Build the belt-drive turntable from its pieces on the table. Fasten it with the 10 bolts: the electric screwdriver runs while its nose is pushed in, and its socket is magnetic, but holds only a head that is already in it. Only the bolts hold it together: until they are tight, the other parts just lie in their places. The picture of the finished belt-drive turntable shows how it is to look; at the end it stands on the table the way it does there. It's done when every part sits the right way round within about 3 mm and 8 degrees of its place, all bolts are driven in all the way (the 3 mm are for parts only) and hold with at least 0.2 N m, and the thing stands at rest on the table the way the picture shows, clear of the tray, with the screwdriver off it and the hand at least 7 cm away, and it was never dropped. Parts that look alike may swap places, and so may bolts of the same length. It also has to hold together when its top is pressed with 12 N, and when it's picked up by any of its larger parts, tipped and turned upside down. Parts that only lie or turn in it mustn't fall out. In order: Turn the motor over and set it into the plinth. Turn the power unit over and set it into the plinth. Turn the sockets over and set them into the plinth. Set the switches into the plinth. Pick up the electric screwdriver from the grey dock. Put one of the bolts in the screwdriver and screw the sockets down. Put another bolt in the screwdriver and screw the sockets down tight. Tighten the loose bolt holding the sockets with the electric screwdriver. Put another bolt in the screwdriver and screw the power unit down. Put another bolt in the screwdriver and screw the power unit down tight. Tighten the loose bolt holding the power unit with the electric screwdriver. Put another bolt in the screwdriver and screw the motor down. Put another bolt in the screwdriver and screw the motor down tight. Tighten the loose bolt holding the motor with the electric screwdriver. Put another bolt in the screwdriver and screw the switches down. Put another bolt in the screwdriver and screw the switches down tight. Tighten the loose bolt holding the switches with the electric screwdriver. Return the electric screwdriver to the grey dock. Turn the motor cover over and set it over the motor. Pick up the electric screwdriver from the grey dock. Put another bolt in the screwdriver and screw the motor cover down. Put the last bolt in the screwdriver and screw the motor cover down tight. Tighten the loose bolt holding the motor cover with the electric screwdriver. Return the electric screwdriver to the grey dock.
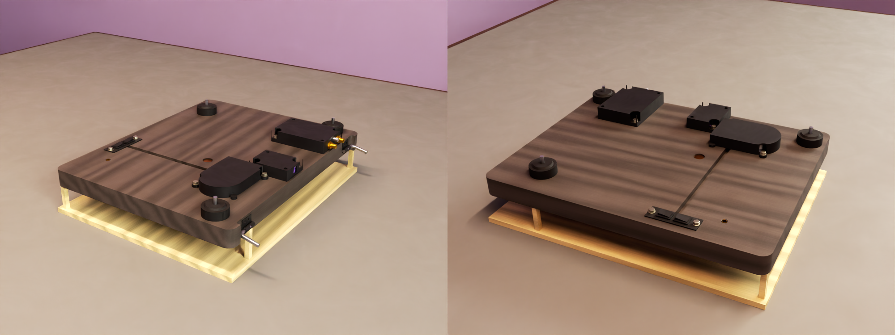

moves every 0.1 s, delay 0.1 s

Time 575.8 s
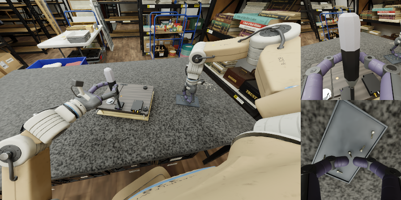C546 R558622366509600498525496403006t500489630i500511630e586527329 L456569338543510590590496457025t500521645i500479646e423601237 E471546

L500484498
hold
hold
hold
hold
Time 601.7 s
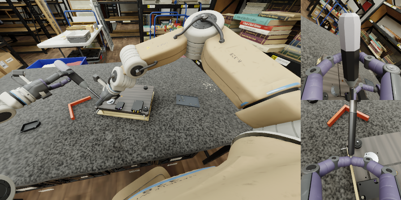C546 R435594338436572526539502592000t500494630i500506631e533521329 L410564350547505588560425472025t500521645i500479646e400581247 E471546

R501498500495495503500
R501498500495495503500
R501498500496495502500
R501498499496496502500
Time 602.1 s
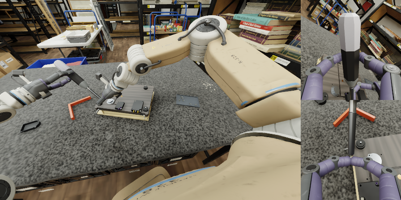C546 R435594338432571515531510594000t500494630i500506631e538524331 L410564350547505588560425472025t500521645i500479646e400581247 E471546

R500498499497497502500
R500498499498498501500
hold
hold
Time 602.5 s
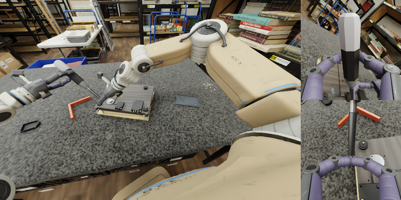C546 R435594338430570509526515595000t500494630i500506631e539526332 L409564350547505588560425472025t500521645i500479646e400581246 E471546

hold
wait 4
R501498499500499500500i500494496
R501499499498498501500
R501499500497496502500
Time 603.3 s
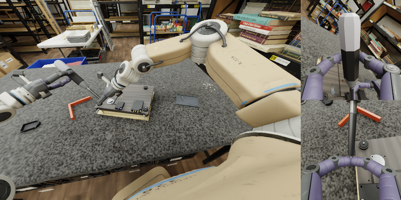C546 R435594338429570508526515595000t500494630i500506631e540526332 L410564350547505588560425472025t500521645i500479646e400581247 E471546

R502499500496495502500
R501499499495495502500
R501499499495495502500
R501499500495495502500
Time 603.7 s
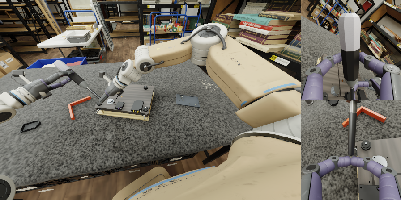C546 R435594338427569499519522596000t500494630i500506631e541528333 L410564350547505588560425472025t500521645i500479646e400581246 E471546

R501498500495495502500
R501498500495495502500
R501499499496495502500
R501499499496495502500
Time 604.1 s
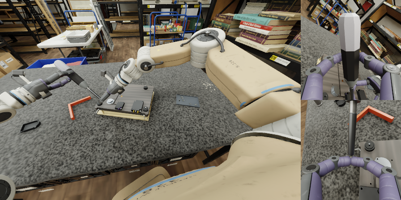C546 R435593338426566488511529595000t500494630i500506631e542531334 L410564350547505588560425472025t500521645i500479646e400581246 E471546

R501499499495495502500
R501499499495496502500
R501499499495496502500
R501498499495495502500
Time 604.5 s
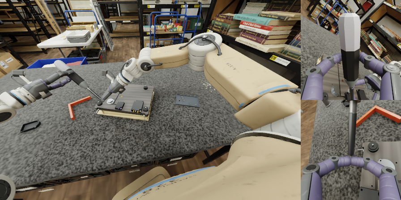C546 R435593337425562478503536593000t500494630i500506631e541534334 L410564350547505588560425472025t500521645i500479646e400581246 E471546

R501498499496495503500
R501499499496495503500
R501499499495495502500
R501499499495495502500
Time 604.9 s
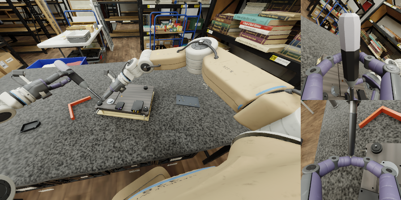C546 R436593337425558469495542590000t500494630i500506631e540537334 L410564350547505588560425472025t500521645i500479646e400581246 E471546

R501499499495495502500
R501499499495495502500
R501499499495495502500
R501499499496496502500
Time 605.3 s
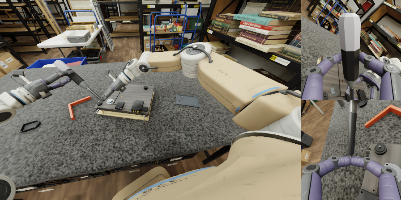C546 R436593337426553458487549586000t500494630i500506631e536541333 L410564350547505588560425472025t500521645i500479646e400581246 E471546

R501499498497497502500
hold
R501498498500499500500
hold
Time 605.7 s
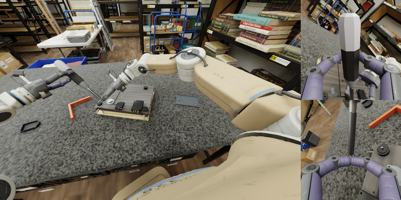C546 R436593337427549452481553583000t500494630i500506631e534543332 L410564350547505588560425472025t500521645i500479646e400581246 E471546

hold
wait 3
R502499498
hold
R502499498
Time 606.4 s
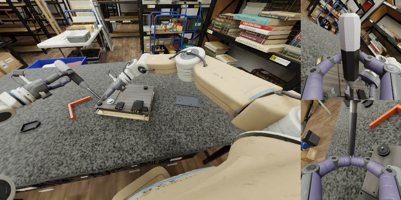C546 R436593337427549452481552583000t500494630i500506631e533543332 L410564350547505588560425472025t500521645i500479646e400581246 E471546

R503500498
R503501498
R504502497
R505502496
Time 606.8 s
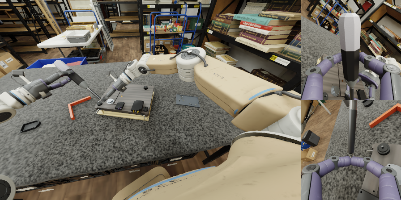C546 R436594337427549452481552583000t500494630i500506631e534543332 L410564350547505588560425472025t500521645i500479646e400581246 E471546

R505502495
R505502495
R504502496
R502501497
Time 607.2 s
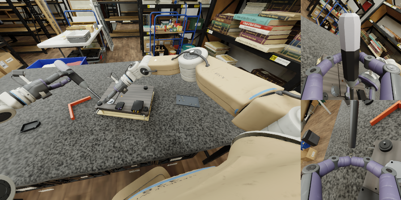C546 R438595336427549452481552583000t500494630i500506631e536544333 L410564350547505588560425472025t500521645i500479646e400581246 E471546

hold
hold
hold
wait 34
R500497499
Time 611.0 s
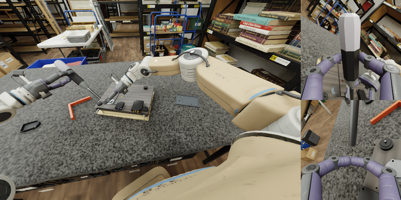C546 R438596335427549452481552583000t500494630i500506631e536544333 L410564350547505588560425472025t500521645i500479646e400581246 E471546

R499496500
R499495501
R498495501
R498495501
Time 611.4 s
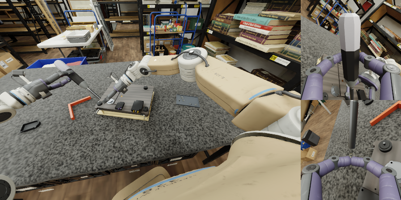C546 R437595336427549452481552583000t500494630i500506631e535544333 L410564350547505588560425472025t500521645i500479646e400581246 E471546

R499494500
R500495500
R500497500
R500498499
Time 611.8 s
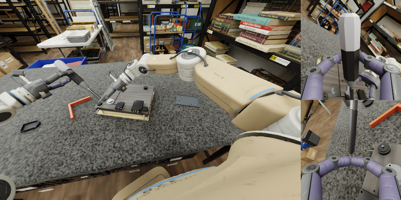C546 R436593337427549452481552583000t500494630i500506631e534543332 L410564350547505588560425472025t500521645i500479646e400581246 E471546

hold
hold
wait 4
R501498498501501500500
R501498498502503499500
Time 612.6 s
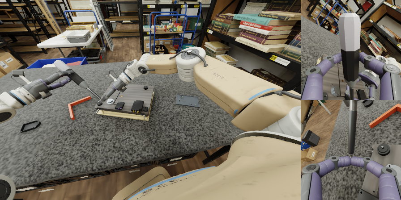C546 R436593337427549452481552583000t500494630i500506631e533543332 L410564350547505588560425472025t500521645i500479646e400581246 E471546

R501498499503504499500
R501497499504504498500
R501497498505505498500
R500498498505505498500e503490501
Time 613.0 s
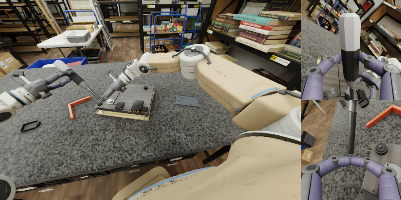C546 R436593337426553458486549586000t500494630i500506631e536541333 L410564350547505588560425472025t500521645i500479646e400581246 E471546

R500497499505505498500
R500497499504504498500
R501498499503503499500
R502498499503503499500
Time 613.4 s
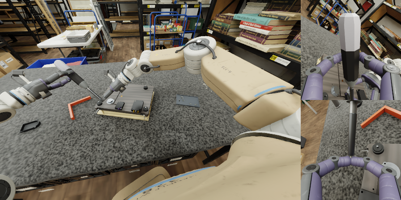C546 R435593337425558467494543590000t500494630i500506631e539536334 L410564350547505588560425472025t500521645i500479646e400581246 E471546

R502498499503503499500
R501498498503503499500
R501499498503503498500
R501499499504504498500
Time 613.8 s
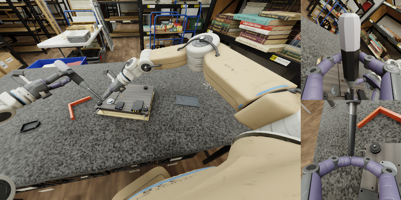C546 R435593337425560473499539592000t500494630i500506631e540534334 L410564350547505588560425472025t500521645i500479646e400581246 E471546

R501499498504504498500
R501498498504504499500
R501498498504504499500
R501499499504504498500
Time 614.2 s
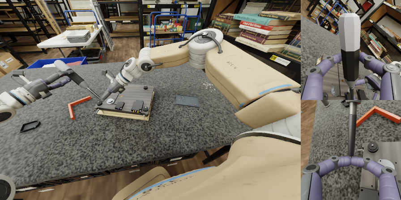C546 R435593338425563480505535594000t500494630i500506631e541531334 L410564350547505588560425472025t500521645i500479646e400581246 E471546

R501499499504504498500
R501498498504504498500
R501498498504504498500
R501498498504504499500
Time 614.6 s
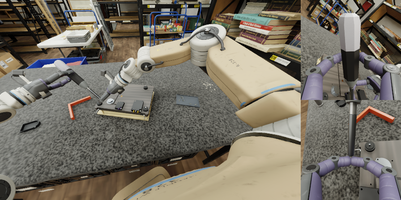C546 R435593338426566489511529595000t500494630i500506631e541528333 L410564350547505588560425472025t500521645i500479646e400581246 E471546

R501498498504504499500
R501498499504504498500
R501498498504504498500i500493495
R500498498504505498500t500504498i500492495
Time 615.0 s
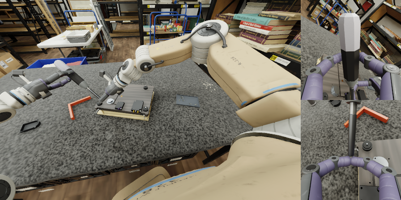C546 R435593338427569498518522596000t500494630i500506631e541526332 L410564350547505588560425472025t500521645i500479646e400581247 E471546

R501499499504505498500t500504497i500491494
R501499499505504499500t500505497
R501499499505504499500
R501498499504504498500t500502498i500494496
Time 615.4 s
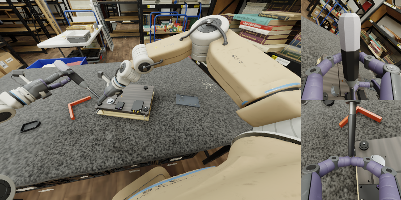C546 R435593338429570507525516595000t500494630i500506631e539523332 L410564350547505588560425472025t500521645i500479646e400581247 E471546

R501498498504504498500
R500499498504504498500
R500499498503503499500t500503499
R501498499502502499500i500495497
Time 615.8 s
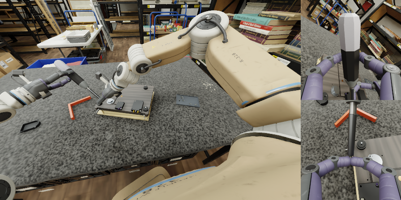C546 R435594338432571516531509594000t500493630i500505631e536521330 L410564350547505588560425472025t500521645i500479646e400581247 E471546

hold
hold
R501499499
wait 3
R501498499501501500500
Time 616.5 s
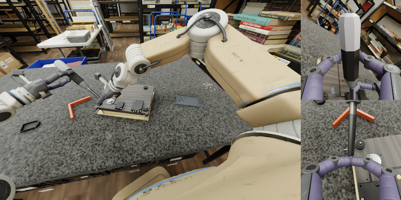C546 R435594338433572518533507594000t500493630i500506631e536521330 L410564350547505588560425472025t500521645i500479646e400581247 E471546

R501498499502502500500
R500498498503503499500
R500498499503504498500
R501498499504504498500
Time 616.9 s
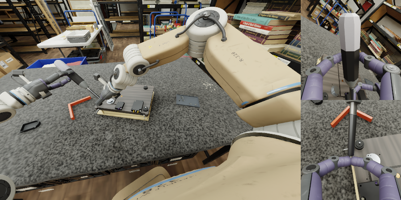C546 R435594338434572523536504593000t500493630i500506631e534520329 L410564350547505588560425472025t500521645i500479646e400581247 E471546

R501499498504504499500
R501499499504504498500
R501499499504504498500
R500498499504505498500t500503498i500494496
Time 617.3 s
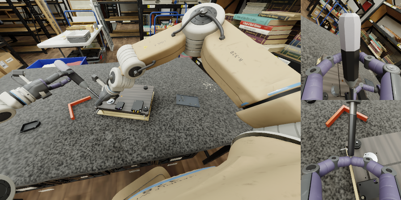C546 R435594339438572531542498591000t500493630i500506631e531518327 L410564350547505588560425472025t500521645i500479646e400581247 E471546

R501498499504505498500i500493495
R501498499504504499500t500504498i500492495
R501499499505504499500t500505497i500491494
R501499499504504498500
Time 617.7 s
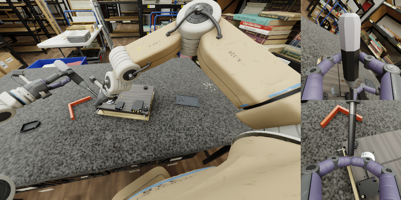C546 R435594339442572539548491587000t500493630i500506631e526516324 L410564350547505588560425472025t500521645i500479646e400581247 E471546

R501498498504504498500i500490493
R501498498504505498500t500504498i500492495
R501499499504505498500t500502498i500494496
R501499499504504498500
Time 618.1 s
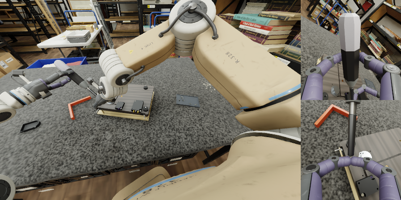C546 R435594339446571546552485584000t500493630i500506631e521515321 L410564350547505588560425472025t500521645i500479646e400581247 E471546

R501499499505504498500
R501499499505504499500
R501499499504504499500t500503499
R501499499504504498500i500495497
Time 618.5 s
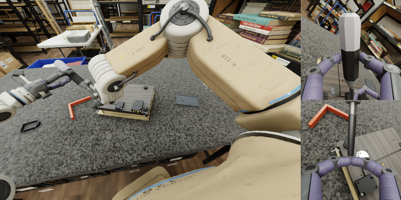C546 R435594339451569554557478579000t500493630i500505631e516515317 L410564350547505588560425472025t500521645i500479646e400581247 E471546

R501498499504505498500
R501498498503504499500
R501498498503503499500t500503498i500494496
Rt500504498i500493495
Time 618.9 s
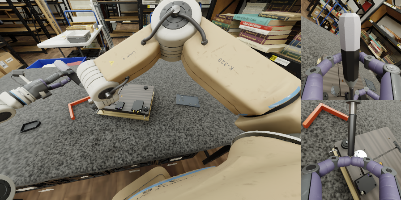C546 R435594339457567560561473574000t500493630i500506631e511516313 L410564350547505588560425472025t500521645i500479646e400581247 E471546

Ri500492495
Rt500505497i500492494
Ri500491494
Rt500506496i500490493
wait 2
Rt500504497i500491494
Rt500504498i500493495
Rt500503498i500494496
R502499500
Rt500502499
R503499499i500495497
R503500498
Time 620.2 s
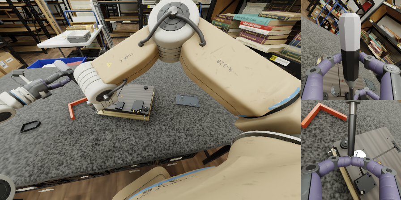C546 R435594339457566561562472573000t500493630i500506631e510516312 L410564350547505588560425472025t500521645i500479646e400581247 E471546

R504501498
R505502498i500496497
R505502498
R505502497
